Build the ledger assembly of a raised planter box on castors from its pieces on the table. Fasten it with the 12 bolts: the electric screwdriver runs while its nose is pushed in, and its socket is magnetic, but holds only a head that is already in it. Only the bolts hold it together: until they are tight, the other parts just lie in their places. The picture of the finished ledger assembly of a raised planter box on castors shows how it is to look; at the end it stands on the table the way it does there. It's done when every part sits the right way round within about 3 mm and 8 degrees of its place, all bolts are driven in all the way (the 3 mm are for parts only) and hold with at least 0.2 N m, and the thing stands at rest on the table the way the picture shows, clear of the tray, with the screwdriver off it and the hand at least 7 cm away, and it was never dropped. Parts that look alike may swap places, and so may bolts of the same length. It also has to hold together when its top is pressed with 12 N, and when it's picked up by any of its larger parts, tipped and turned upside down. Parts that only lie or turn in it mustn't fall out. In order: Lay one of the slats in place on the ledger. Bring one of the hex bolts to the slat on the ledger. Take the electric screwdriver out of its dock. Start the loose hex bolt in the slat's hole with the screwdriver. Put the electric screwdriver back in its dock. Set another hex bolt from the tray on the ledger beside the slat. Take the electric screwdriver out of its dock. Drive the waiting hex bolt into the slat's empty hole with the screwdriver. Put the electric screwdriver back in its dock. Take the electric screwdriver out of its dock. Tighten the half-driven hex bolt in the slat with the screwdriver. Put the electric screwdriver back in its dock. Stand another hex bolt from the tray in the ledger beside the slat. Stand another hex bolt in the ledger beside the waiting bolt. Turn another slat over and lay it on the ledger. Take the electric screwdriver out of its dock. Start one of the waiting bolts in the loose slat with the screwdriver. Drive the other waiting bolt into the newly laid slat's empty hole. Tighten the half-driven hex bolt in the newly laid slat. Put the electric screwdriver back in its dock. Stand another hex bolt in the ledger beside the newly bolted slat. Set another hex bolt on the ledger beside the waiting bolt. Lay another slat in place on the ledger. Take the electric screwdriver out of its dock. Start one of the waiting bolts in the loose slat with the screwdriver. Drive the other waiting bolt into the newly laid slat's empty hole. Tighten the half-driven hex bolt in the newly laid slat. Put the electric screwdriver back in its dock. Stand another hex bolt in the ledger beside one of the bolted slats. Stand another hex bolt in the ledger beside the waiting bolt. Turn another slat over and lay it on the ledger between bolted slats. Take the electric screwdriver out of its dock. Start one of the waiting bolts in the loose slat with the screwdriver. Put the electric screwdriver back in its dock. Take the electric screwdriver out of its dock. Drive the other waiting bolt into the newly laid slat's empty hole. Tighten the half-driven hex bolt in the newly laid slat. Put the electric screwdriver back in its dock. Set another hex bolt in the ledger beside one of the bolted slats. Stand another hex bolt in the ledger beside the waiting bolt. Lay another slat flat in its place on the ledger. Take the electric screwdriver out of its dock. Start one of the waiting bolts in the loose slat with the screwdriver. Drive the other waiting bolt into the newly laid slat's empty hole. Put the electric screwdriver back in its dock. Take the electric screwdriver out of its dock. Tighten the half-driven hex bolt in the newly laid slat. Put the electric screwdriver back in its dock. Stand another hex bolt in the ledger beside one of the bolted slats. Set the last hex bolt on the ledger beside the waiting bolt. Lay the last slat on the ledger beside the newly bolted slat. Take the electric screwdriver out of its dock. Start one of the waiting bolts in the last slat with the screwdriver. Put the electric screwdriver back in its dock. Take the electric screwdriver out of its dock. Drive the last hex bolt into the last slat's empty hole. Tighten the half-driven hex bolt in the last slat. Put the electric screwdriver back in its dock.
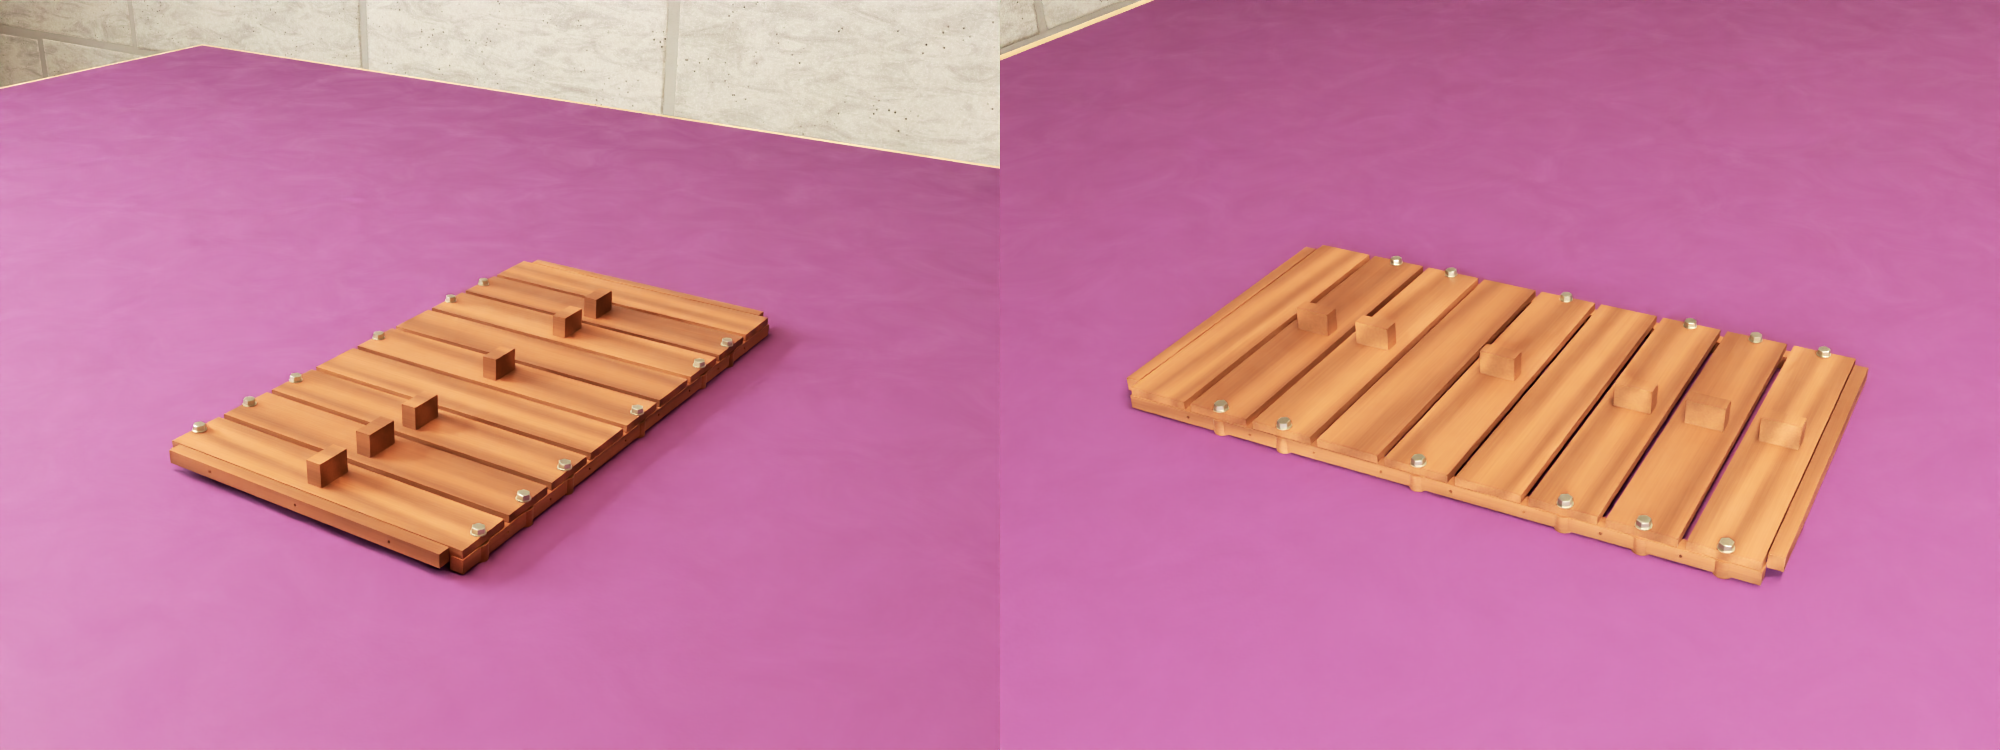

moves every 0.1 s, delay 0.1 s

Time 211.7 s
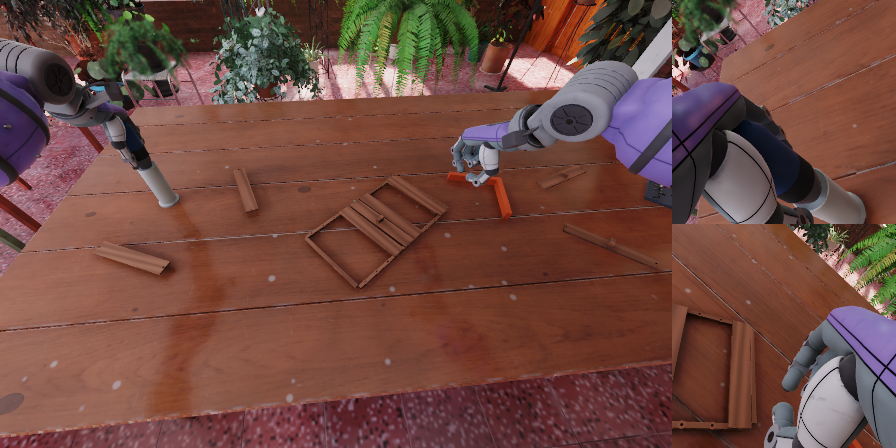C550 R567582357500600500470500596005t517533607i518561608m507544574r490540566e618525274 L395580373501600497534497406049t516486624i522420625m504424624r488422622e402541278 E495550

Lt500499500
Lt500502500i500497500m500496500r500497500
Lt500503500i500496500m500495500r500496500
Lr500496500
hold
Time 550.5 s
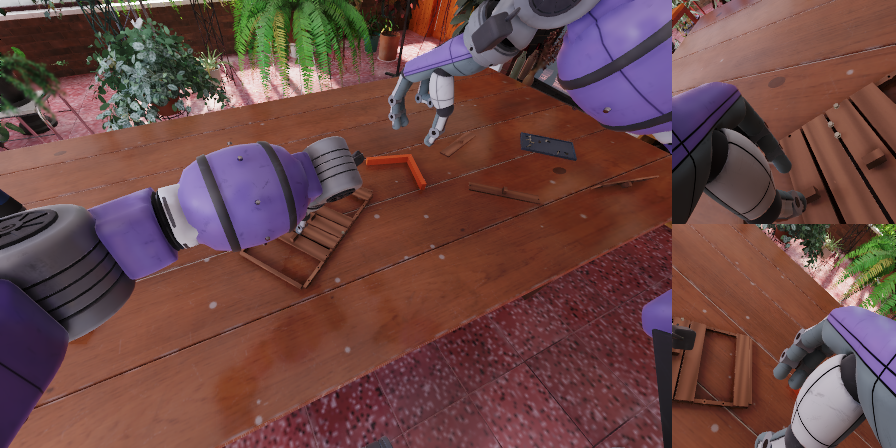C550 R534552352500600500442500582048t515515624i524578625m506578625r490540566e607538300 L480599341500600502587501451010t515471625i515436625m506456574r490460566e442545282 E477550

hold
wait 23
Lt500501500i500498501m500500501
Lt500508502i500489503m499500510r500501504
Lt500523502i502474502m498488532r499499523
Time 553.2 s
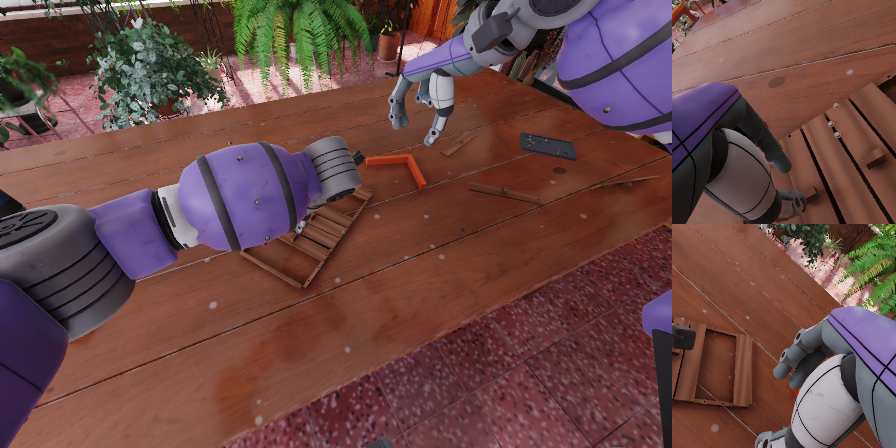C550 R534552352500600500442500582048t515515624i524578625m506578625r490540566e607538300 L480600341500600502587501451010t515471625i515436625m506456574r490460566e442545282 E477550

Lt500534500i503469500m498459547r498475549
Lt500532497i505470497m499446538r497448551
Lt500520496i504483496m500452518r498437530
Li503492498m500473503r500461507
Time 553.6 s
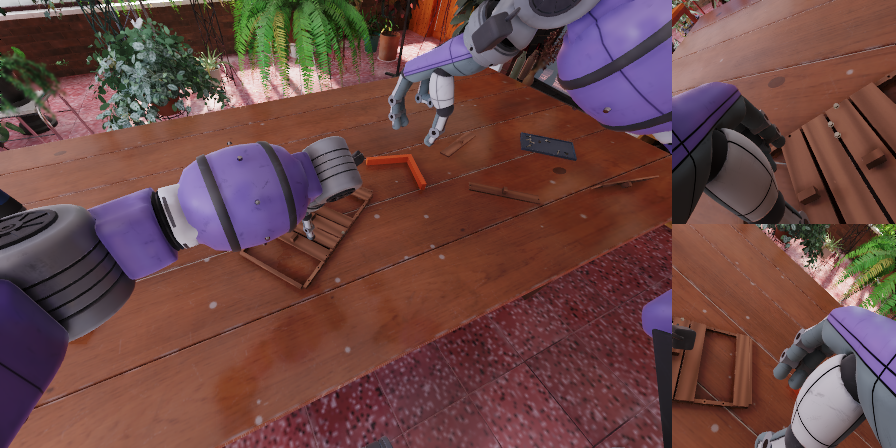C550 R534552352500600500442500582048t515515624i524578625m506578625r490540566e607538300 L480600341500600502587501451077t515503625i518402626m504422623r488438616e442545282 E477550

Lm500488499r500480498
Lr500492498
E503500
E521500
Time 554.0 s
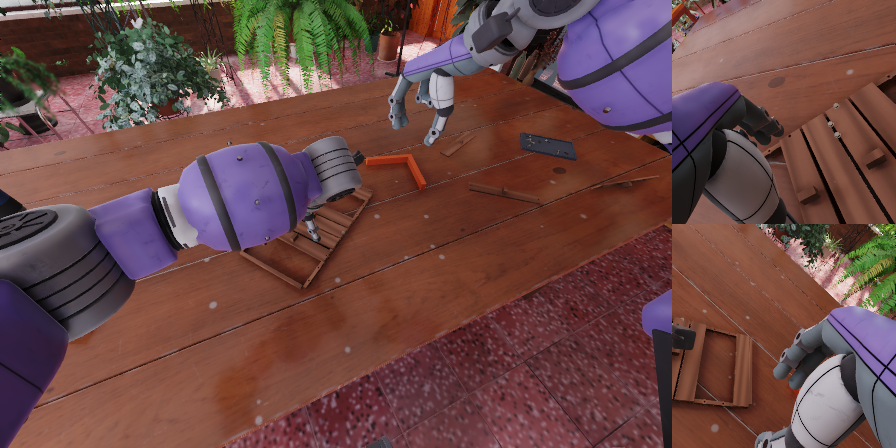C550 R534552352500600500442500582048t515515624i524578625m506578625r490540566e607538300 L480600341500600502587501451096t515512623i521396625m504394625r488395622e442545282 E477550

E549500
E575500
E584500
E568500
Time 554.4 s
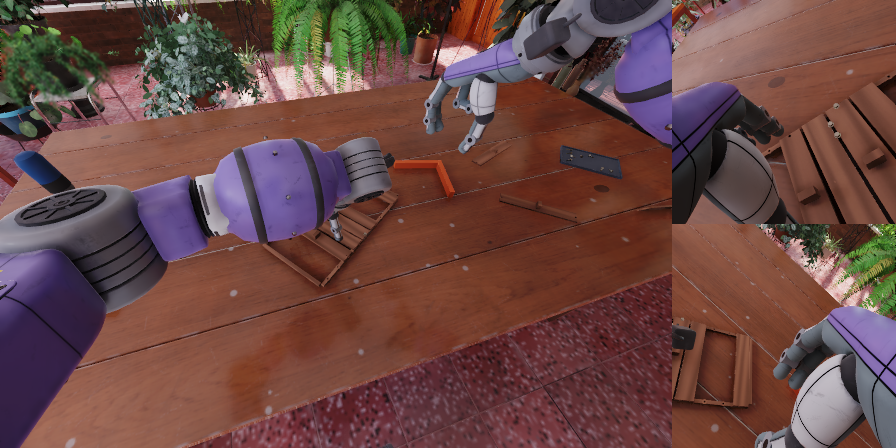C550 R552552345500600500456500590048t515515624i524578625m506578625r490540566e616538283 L497600343500600502578501438096t515512623i521395625m504394625r487393622e450545291 E486550

hold
hold
hold
hold
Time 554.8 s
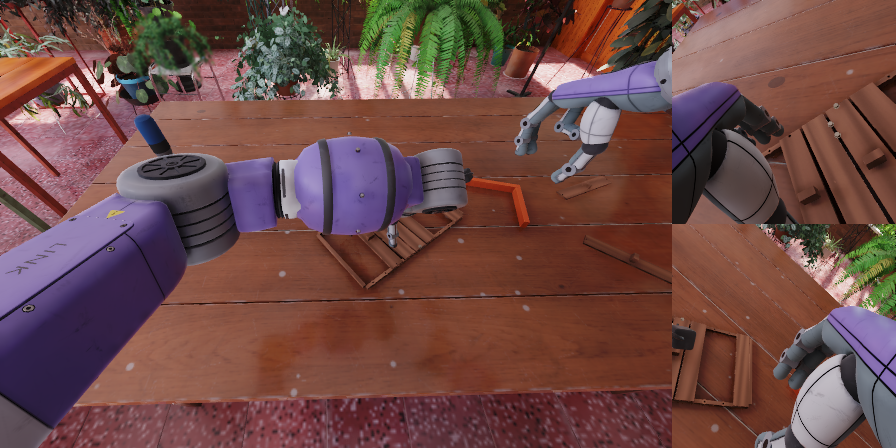C550 R576552331500600500477500597048t515515624i524578625m506578625r490540566e624538256 L522600342501600502562501421096t515512623i521395625m504394625r487393622e465545302 E499550

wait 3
Lt500499500i500499500m500501500r500501500
L498495501
L495487502t500497501i500501500m500502500
L484483506500502500500t500495501i500506501m500506500r500505500e483487505
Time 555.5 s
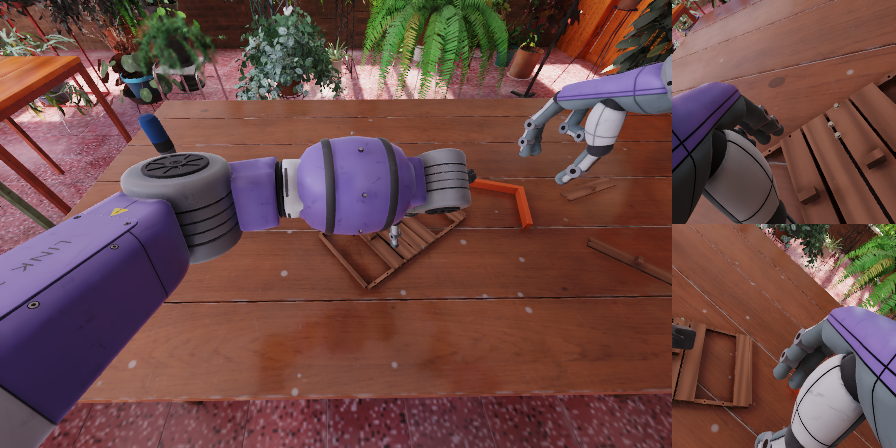C550 R577552331500600500478500598048t515515624i524578625m506578625r490540566e624538255 L523599342501600502561501421096t515511623i521395624m504394625r487394622e465545302 E499550

L470483510500503500500t500491502i500505502m500502501r500508500
L460484513500504500500t500481503i500509503m500504501
L457484514499504500500t501467501i499517503m500508501r500504500
L457485515499505500500t501470499i499517502m500509500r500502500
